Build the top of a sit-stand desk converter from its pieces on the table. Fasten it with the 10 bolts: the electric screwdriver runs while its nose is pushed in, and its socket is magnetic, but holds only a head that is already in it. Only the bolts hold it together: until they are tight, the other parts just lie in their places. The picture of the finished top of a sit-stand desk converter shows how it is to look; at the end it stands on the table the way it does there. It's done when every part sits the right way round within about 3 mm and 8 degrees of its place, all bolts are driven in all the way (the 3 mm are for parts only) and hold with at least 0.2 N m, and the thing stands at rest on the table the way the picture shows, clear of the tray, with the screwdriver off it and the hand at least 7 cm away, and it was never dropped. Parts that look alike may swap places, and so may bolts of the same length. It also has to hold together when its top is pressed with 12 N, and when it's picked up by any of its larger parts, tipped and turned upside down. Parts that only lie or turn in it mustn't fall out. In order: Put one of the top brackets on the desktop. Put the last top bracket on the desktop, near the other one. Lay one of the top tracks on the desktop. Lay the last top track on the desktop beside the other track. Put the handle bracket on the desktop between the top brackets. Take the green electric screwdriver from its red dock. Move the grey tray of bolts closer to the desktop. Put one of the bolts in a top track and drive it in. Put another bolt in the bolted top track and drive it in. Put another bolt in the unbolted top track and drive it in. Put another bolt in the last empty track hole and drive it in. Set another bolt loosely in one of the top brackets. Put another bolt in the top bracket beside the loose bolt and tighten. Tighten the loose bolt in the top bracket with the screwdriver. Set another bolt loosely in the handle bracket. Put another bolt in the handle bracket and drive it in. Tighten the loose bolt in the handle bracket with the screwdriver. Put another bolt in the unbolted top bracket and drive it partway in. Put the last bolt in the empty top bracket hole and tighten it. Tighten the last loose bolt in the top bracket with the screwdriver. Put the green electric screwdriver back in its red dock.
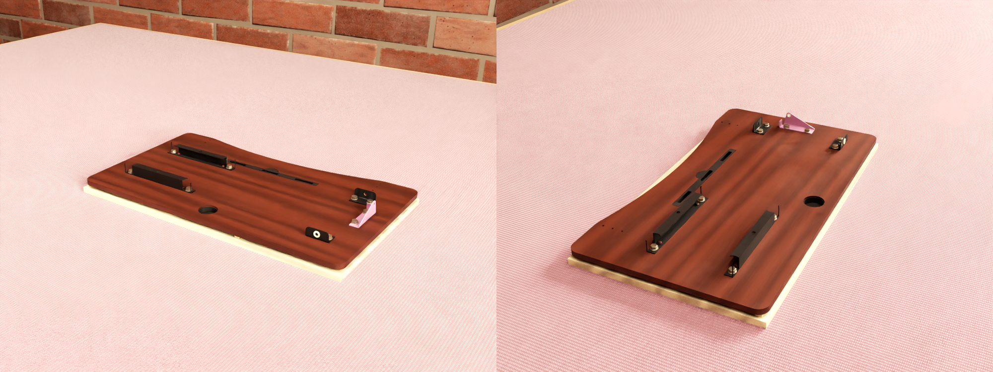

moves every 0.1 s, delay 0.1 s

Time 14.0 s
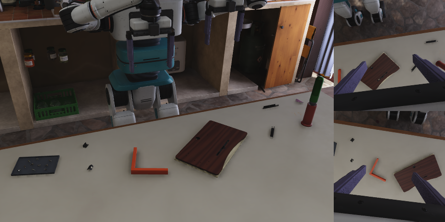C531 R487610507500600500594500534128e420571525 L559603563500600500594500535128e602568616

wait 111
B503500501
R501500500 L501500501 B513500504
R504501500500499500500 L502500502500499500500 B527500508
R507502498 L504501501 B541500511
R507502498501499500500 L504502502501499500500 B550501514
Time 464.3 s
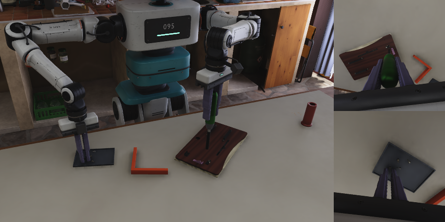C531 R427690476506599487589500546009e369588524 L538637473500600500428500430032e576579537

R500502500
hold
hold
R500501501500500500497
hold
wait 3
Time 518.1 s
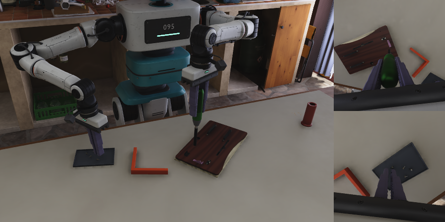C531 R440683479510599501428506569007e372605520 L528638478500600500428500430032e574579537

R503500501505539499500
R502503501504534499500
R502506500503526499500
R501508500503518499500
R501508500502510500500
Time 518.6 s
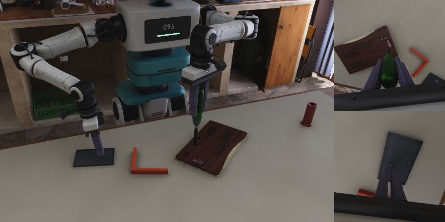C531 R442684479513599502482501598007e372606521 L528638478500600500428500430032e574579537

R500507500
R500504500
hold
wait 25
R500501500
R500502500
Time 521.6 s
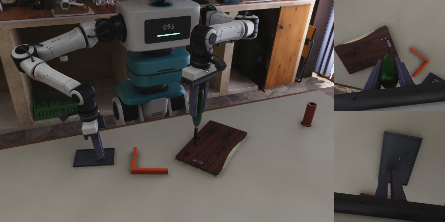C531 R442687479513599502488500599007e373608521 L528638478500600500428500430032e574579537

R500503500
R500504500
R500504500
R500505500
R500505500
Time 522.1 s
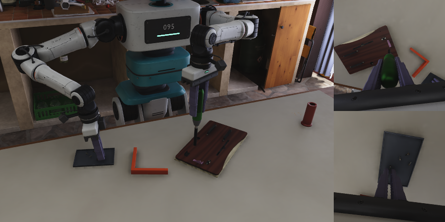C531 R442689479513599502488500599007e373609521 L528638478500600500428500430032e574579537

R500504500
R501502500
R501501500
R500501500
R499501500500500500497
